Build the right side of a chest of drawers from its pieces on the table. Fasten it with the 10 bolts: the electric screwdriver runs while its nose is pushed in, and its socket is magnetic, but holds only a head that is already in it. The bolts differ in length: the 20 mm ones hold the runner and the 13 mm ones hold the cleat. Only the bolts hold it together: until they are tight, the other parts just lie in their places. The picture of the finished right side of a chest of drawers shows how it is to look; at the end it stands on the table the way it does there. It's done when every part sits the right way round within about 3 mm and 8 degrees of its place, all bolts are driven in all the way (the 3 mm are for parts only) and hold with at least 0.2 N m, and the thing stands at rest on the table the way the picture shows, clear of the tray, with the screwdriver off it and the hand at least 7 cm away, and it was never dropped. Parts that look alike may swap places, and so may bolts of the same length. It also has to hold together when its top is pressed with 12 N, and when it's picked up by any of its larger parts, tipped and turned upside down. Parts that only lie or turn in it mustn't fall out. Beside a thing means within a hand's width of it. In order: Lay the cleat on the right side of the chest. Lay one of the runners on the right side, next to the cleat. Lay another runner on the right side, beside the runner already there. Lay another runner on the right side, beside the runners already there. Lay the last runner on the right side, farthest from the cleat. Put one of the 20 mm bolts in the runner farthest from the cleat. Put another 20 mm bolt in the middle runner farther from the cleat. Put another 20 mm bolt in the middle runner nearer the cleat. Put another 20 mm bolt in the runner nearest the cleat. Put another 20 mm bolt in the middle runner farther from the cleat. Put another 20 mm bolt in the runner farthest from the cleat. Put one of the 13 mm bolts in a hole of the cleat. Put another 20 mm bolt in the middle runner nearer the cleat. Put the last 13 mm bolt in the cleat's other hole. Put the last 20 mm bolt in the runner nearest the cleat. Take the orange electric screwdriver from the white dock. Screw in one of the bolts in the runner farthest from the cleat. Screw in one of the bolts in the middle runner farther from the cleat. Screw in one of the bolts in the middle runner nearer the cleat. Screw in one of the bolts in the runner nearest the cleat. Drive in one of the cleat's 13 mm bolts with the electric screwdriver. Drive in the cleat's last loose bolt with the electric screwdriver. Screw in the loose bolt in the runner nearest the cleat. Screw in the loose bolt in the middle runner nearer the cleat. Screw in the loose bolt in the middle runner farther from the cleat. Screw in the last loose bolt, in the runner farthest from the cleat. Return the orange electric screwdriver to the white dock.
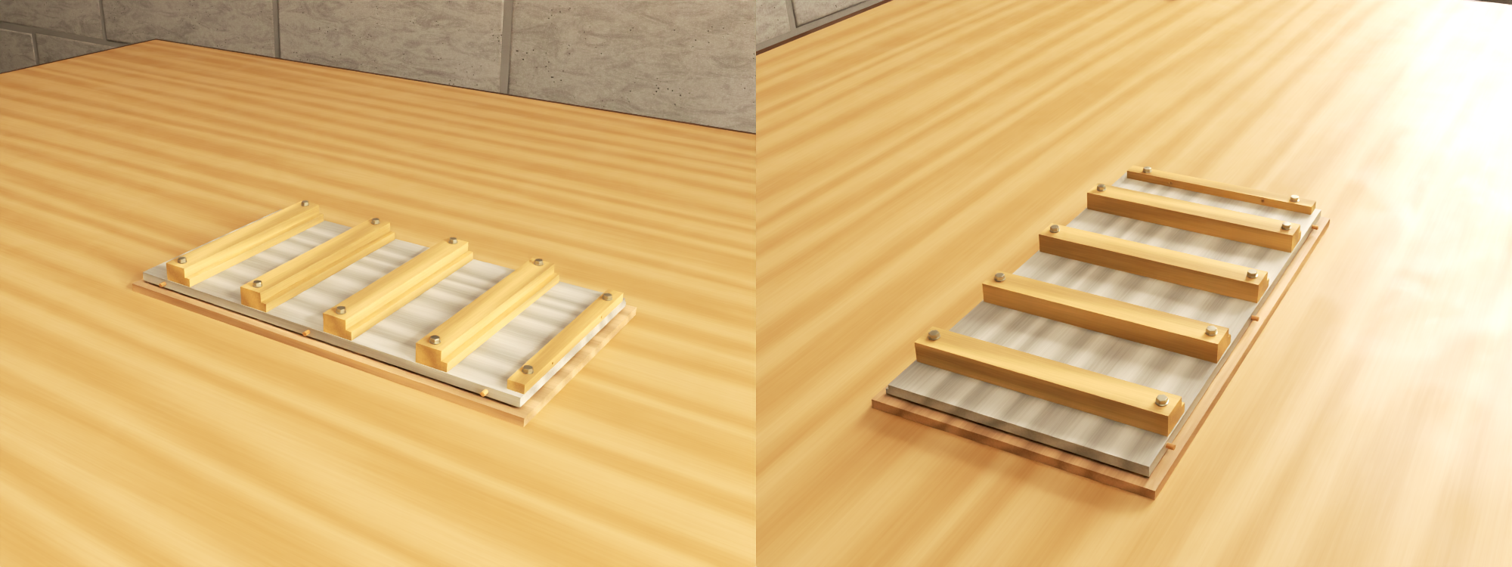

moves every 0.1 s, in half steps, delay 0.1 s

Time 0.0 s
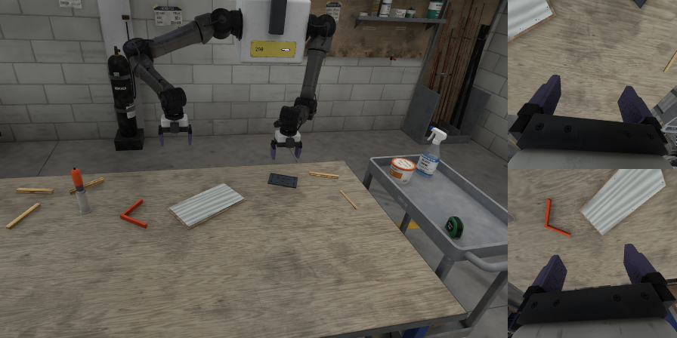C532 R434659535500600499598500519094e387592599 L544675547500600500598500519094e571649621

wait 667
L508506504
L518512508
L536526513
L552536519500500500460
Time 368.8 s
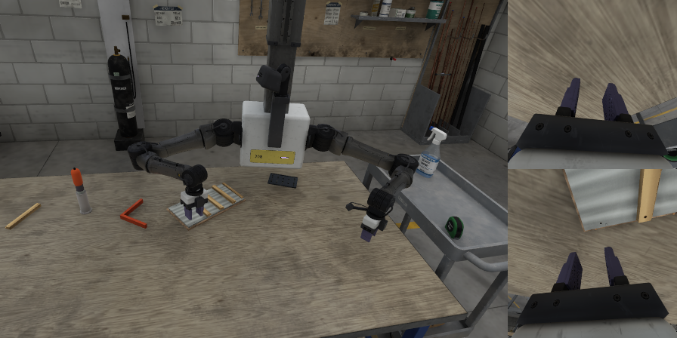C532 R449722507494599488580512558039e387684566 L629728491500600500567500574039e677685556

R410482547478530510500
R408488546478530512540
R405494548477528514540
R403496549477526514540
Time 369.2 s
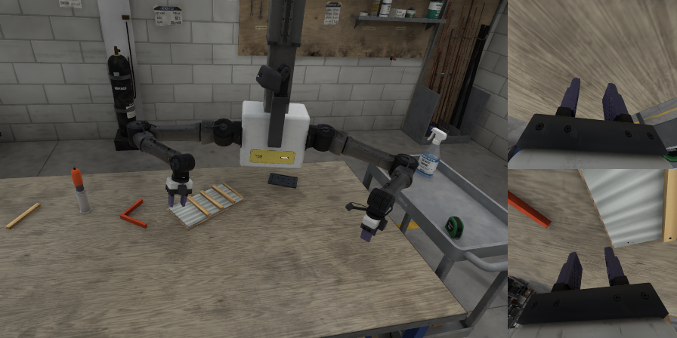C532 R429719517481595474589527536043e382669592 L629728491500600500567500574039e677685556

R403496549477524514540e513428616
R403496547477522516537
R405498548478520519500
R405498550480520519500
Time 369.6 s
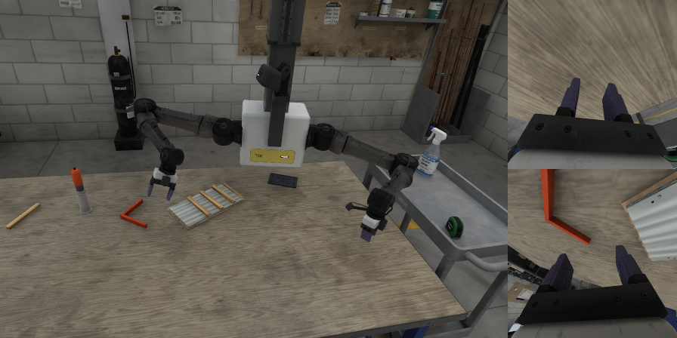C532 R408718527466586463590542515079e386655614 L629728491500600500567500574039e677685556

R403496549480518519500
R403496549480516519500e536474577
R404496552479512521500
R406496552481510522500
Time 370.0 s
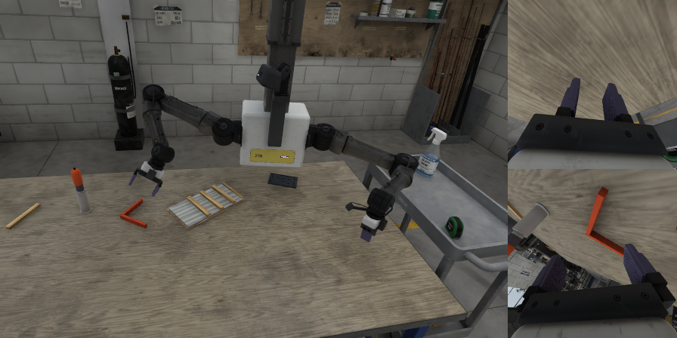C532 R388718538449574456583555497094e393649631 L629728491500600500567500574039e677686556

R406496552483510522500
R405496550485510523500
R405494550485506523500e526522555
R404494552488504521500
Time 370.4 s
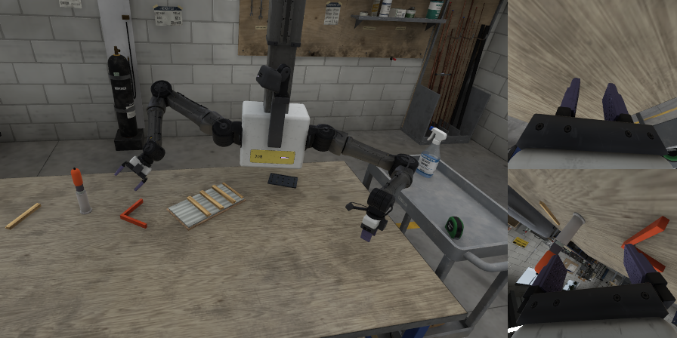C532 R368717549435559452573567484094e399650643 L629728491500600500567500574039e677685556

R405496554490504522500
R407496550491502523500
R407494540493500523500
R407494527495500526500
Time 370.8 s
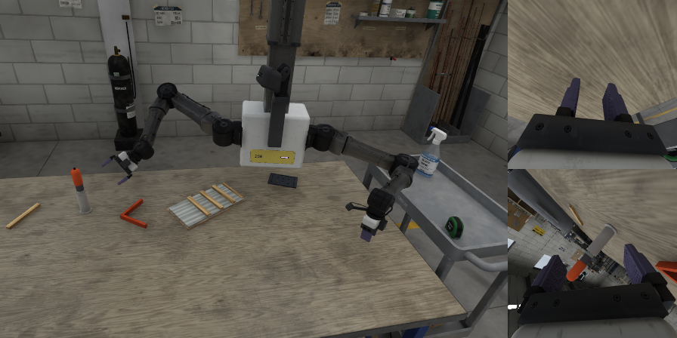C532 R347716560426544449561576478094e403657651 L629728491500600500567500574039e677685556

R407496505497498526500
R409496482499496525500
R410492460503496526500
R409492447505496526500
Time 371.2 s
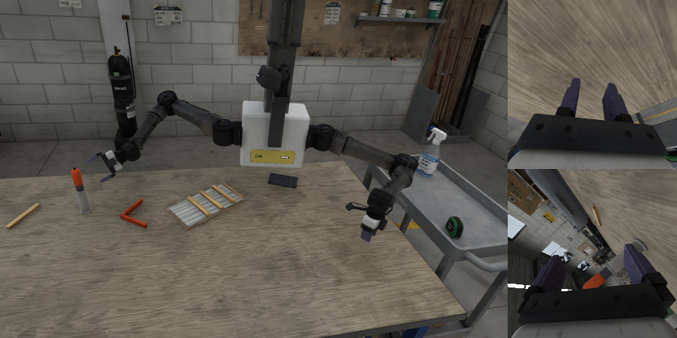C532 R328715560421529447546586478094e399669647 L629728491500600500567500574039e677685556

R410494443509494526500
R412498444514494523500
R412500444517496521500
R413502442519496520500
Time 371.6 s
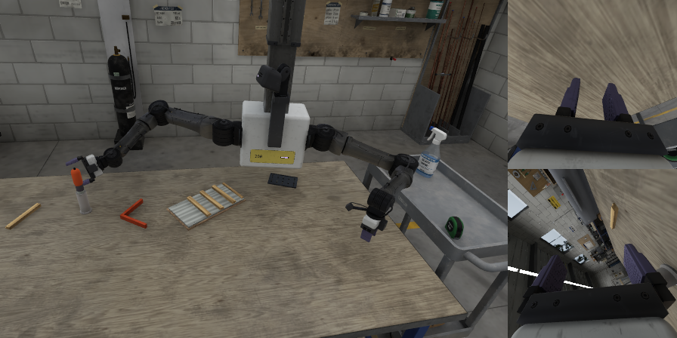C532 R309715549419519445531594487094e390675632 L629728491500600500567500574039e677685556

R413504440522496517500
R417510443525498513500
R424516447522500510500
R435522452516500509500
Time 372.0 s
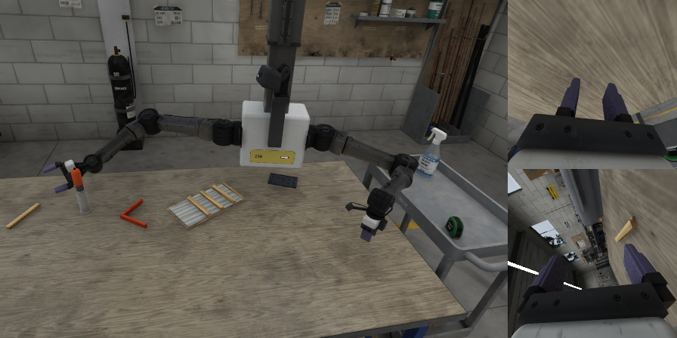C532 R290717537418519446520598504094e383678610 L629728491500600500567500574039e677685556

R453524462509500505500
R467522470505502504500
R478518481
R487510486500500500500
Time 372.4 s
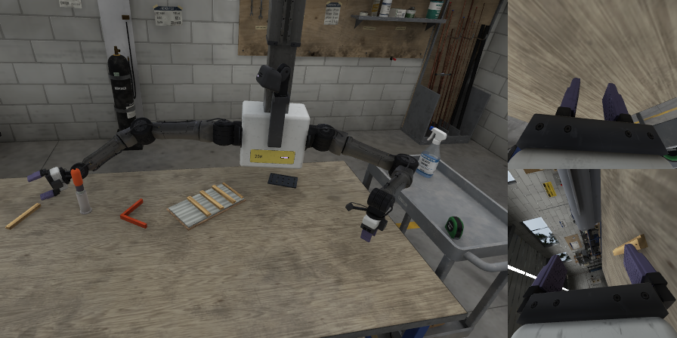C532 R281722530417520448516598511094e382680593 L629728491500600500567500574039e677685556

R494506492
hold
hold
hold
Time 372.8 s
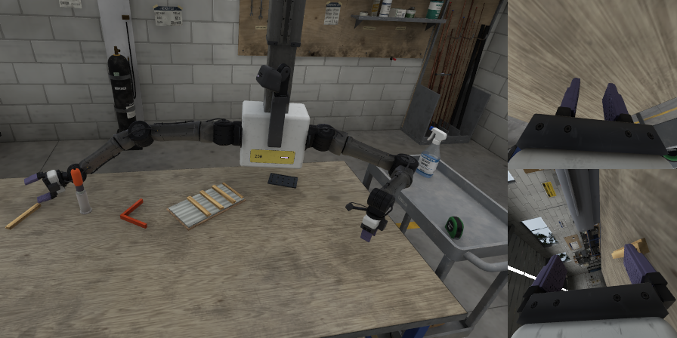C532 R279723529417520448517598511094e382680590 L629728491500600500567500574039e677685556

hold
hold
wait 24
R497502497
R494506492
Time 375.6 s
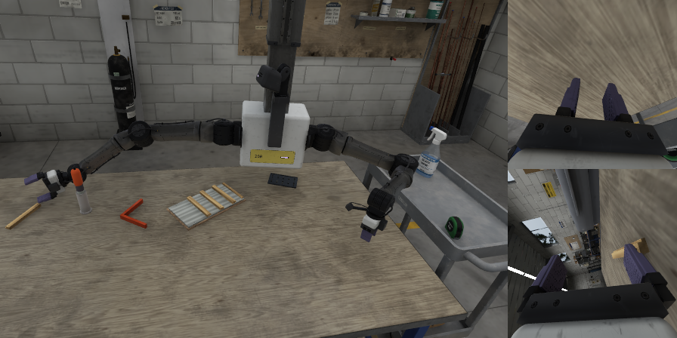C532 R279723529417520448517598511094e382679589 L629728491500600500567500574039e677685556

R491508487
R491510487e505510460
R495512490
R497512495
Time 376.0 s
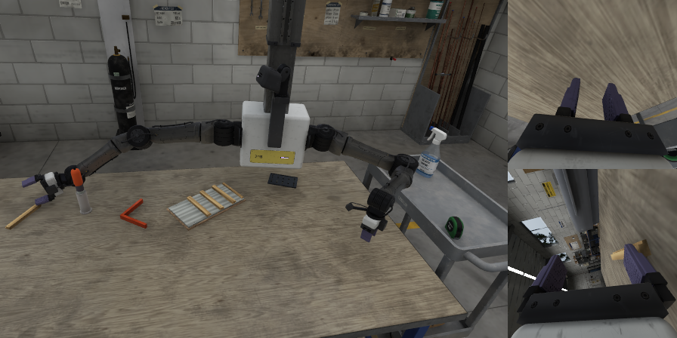C532 R278725527417520448517598511094e383681581 L629728490500600500567500574039e677686556

R499510498
R500508500
R500504500
hold
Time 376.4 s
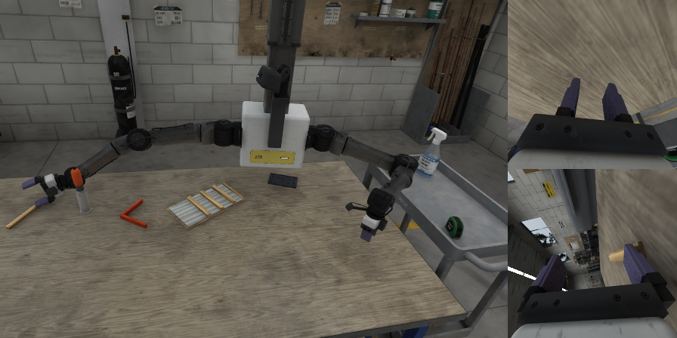C532 R278726526417520448517598511093e383682579 L629728491500600500567500574039e677686556

hold
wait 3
R505504505
R513504512
R523506521
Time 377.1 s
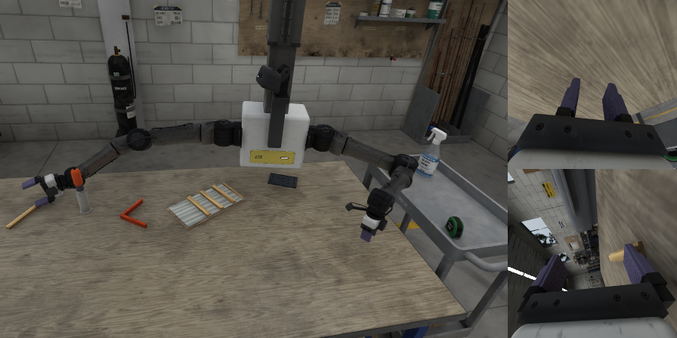C532 R278726527417519448516598510093e383681582 L629728490500600500567500574039e677686556

R533506530
R538506534
R540506534
R541506532
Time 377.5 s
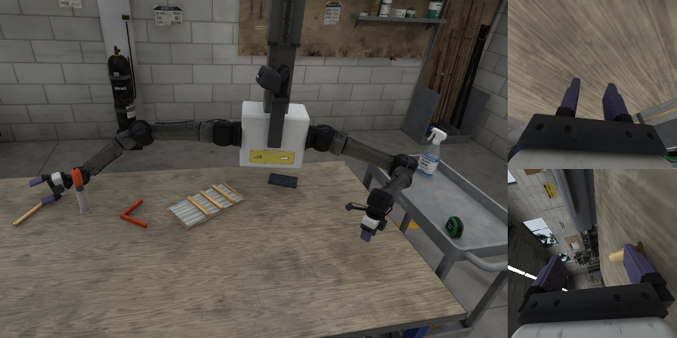C532 R284726533417519448516598510093e382681600 L629728491500600500567500574039e677686556

R539506532
R538506534
R538506536
R538506536
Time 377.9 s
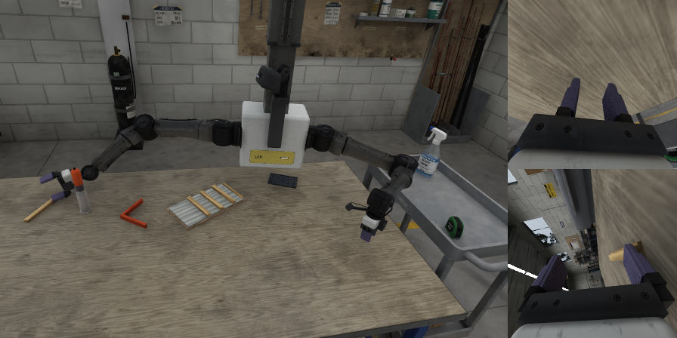C532 R291726539417519448516598510093e384679613 L629728490500600500567500574039e677686556

R538506534
R539506532
R540506534
R540506536
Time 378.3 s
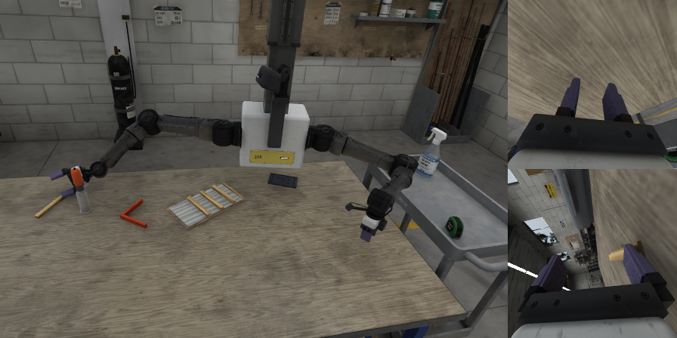C532 R299726546417519448516598510093e386678622 L629728490500600500567500574039e677686556

R539508538
R540508536
R540508536
R540508536
